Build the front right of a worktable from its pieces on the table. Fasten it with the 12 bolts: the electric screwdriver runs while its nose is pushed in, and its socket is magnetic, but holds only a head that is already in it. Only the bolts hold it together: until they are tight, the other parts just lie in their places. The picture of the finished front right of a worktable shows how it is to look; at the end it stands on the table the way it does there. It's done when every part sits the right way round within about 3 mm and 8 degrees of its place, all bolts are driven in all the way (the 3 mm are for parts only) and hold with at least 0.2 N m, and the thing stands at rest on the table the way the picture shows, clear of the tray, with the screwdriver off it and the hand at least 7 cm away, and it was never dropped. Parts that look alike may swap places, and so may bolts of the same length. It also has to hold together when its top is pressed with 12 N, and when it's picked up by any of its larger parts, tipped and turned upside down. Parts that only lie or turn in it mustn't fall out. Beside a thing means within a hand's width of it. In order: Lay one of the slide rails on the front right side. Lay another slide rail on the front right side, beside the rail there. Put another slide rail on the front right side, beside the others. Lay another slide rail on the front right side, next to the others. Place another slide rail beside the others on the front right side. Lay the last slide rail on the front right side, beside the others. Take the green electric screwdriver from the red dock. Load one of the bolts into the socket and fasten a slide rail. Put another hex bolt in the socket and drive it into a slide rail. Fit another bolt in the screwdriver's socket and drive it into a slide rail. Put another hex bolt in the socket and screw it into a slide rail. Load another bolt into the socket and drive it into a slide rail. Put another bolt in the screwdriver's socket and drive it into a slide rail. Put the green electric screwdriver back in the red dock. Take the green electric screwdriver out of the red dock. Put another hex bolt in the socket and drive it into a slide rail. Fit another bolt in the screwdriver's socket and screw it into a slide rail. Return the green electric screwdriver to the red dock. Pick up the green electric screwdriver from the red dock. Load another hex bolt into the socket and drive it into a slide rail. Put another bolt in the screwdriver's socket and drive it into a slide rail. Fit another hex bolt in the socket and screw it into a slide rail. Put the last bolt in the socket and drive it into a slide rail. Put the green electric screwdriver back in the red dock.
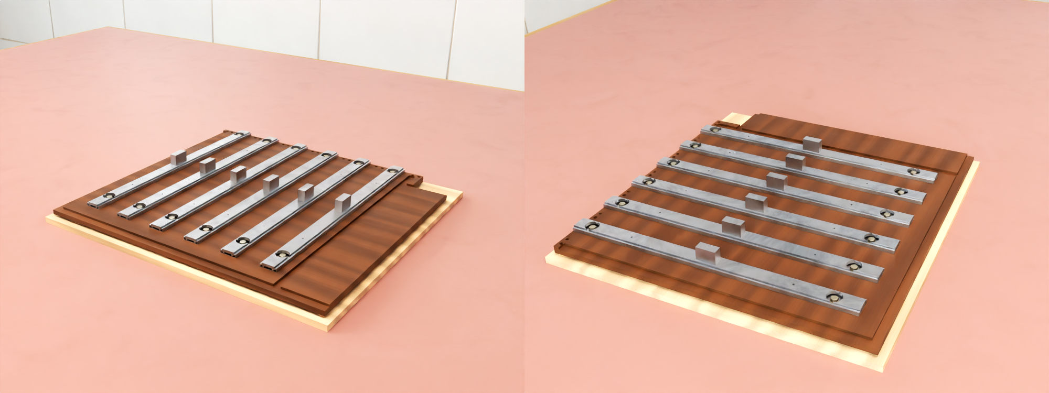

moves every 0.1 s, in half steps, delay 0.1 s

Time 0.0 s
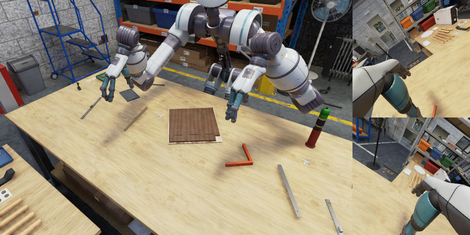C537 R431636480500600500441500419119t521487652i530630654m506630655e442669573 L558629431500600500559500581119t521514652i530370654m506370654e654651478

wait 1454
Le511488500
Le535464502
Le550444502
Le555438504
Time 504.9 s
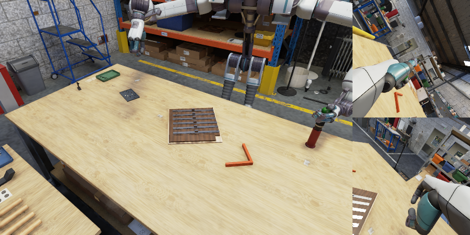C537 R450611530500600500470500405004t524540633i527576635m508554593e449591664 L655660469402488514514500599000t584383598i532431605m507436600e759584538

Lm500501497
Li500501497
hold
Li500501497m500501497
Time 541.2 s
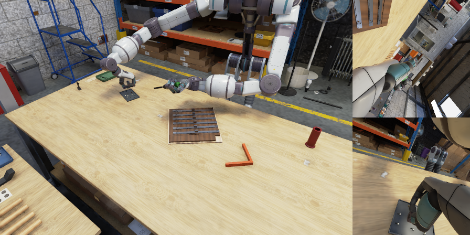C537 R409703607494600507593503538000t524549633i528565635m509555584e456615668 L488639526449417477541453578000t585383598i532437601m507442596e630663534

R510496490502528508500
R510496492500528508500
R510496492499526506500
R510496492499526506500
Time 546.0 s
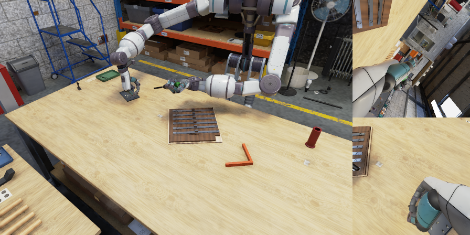C537 R431694584553573544466566433000t524549633i528565635m509555584e457612678 L488639526449417477541453578000t585383598i532437601m507442596e630663534

R505498495504518499500
R503498497504510499500
R500498500502504500500
hold
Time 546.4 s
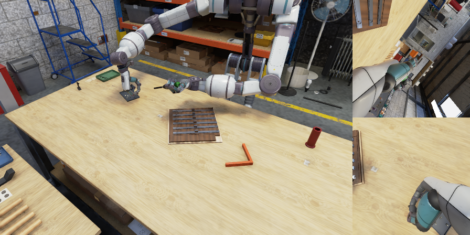C537 R432694583559570539459569440000t524549633i528565635m509555584e457613678 L488639526449417477541453578000t585383598i532437601m507442596e630663534

hold
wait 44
Rt501502499
hold
hold
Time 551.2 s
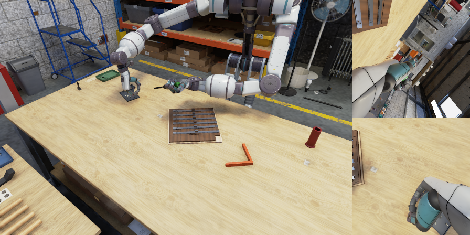C537 R432694583559570539458569440000t524549633i528565635m509555584e457613678 L488639526449417477541453578000t585383598i532437601m507442596e630663534

hold
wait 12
R507498494498502500500
R517492486495504503500
R528484477491504506500
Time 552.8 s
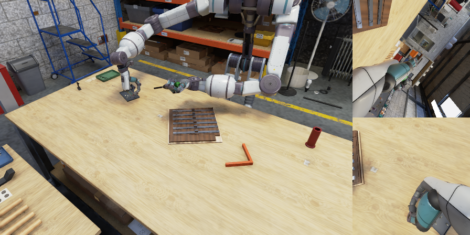C537 R432693582560570539458568440000t524549633i528565635m509555584e457612678 L488639526449417477541453578000t585383598i532437601m507442596e630663534

R534476470490506508500
R540472467488508511500
R544472468486508511500
R544472470486508511500
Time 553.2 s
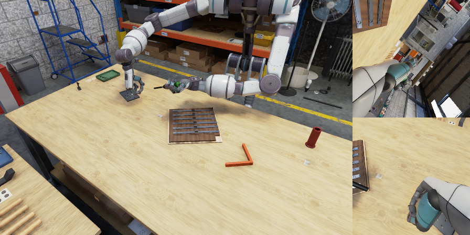C537 R439689576556577531451561438000t524549633i528565635m509555584e457610682 L488639526449417477541453578000t585383598i532437601m507442596e630663534

R546474467486508509500
R544476468486508509500
R544476468486508511500
R542476468490508508500
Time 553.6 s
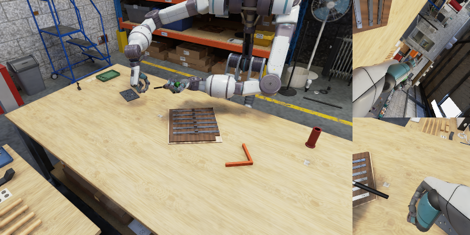C537 R448684568551584520443550435000t524549633i528565635m509555584e457606687 L488639526449417477541453578000t585383598i532437601m507442596e630663534

R537476471491506506500
R529480475
R520486481t500502499
R513492487
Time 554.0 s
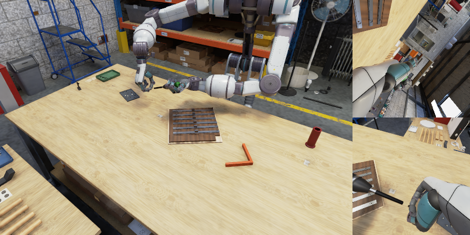C537 R456679562547587512438543435000t524549633i528565635m509555584e457606687 L488639526449417477541453578000t585383598i532437601m507442596e630663534

hold
R502496500
hold
hold
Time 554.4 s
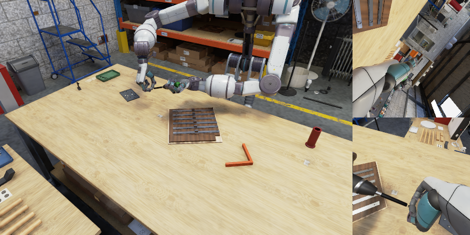C537 R458678560547587512438543435000t524549633i528565635m509555584e457607686 L488639526449417477541453578000t585383598i532437601m507442596e630663534

hold
hold
hold
hold
R500500500
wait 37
R500502500497502503500
R502502500491506506500
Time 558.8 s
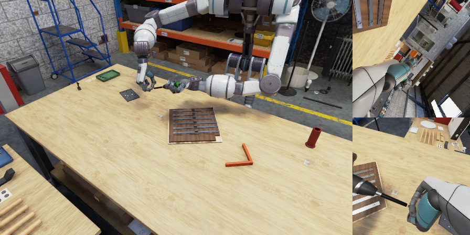C537 R458678560547587512438543434000t524549633i528565635m509555584e457607686 L488639526449417477541453578000t585383598i532437601m507442596e630663534

R504500501492506508500
R506498499492504508500
hold
R503498497496502501500
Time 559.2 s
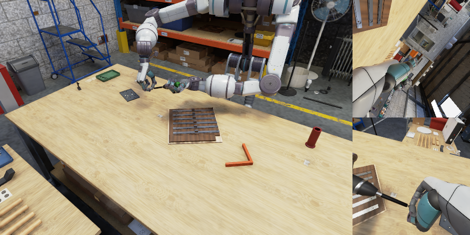C537 R458678560543590506434536435000t524549633i528565635m509555584e457604689 L488639526449417477541453578000t585383598i532437601m507442596e630663534

R502498498500502500500
R502498500502500500500
R502500500503498497500
R500498498
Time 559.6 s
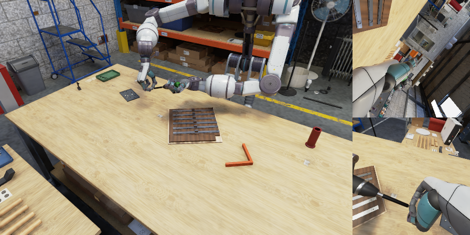C537 R459678559543590505433536435000t524549633i528565635m509555584e457604689 L488639526449417477541453578000t585383598i532437601m507442596e630663534

R500500498503498497500
R502500500503498497500
R502502500503498497500
R500500500502498498500
